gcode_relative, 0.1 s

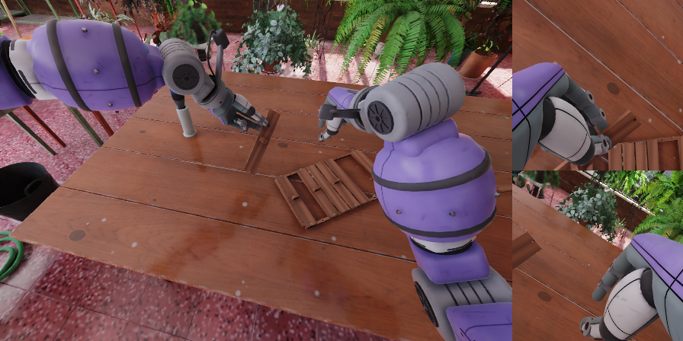R 562 -47 197, 23 17 -96, 96 11 25, 11, tips 15 28 124, 15 65 125, 7 43 74, -10 41 66. L 579 90 176, 7 -87 -49, -59 -43 68, 0, tips 16 -40 123, 22 -56 125, 6 -53 125, -10 -43 55. Base. Head 13 50. Camera 179 17 484, 62 14 -77, 22 -97 0

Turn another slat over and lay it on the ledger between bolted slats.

T1 G91 G1 X-3.5 Y8.0 Z9.0 A0.9 B-0.3 C1.5 S11.6
T2 G91 G1 X2.6 Y-11.3 Z3.5 A-2.3 B2.0 C2.5 S0.0
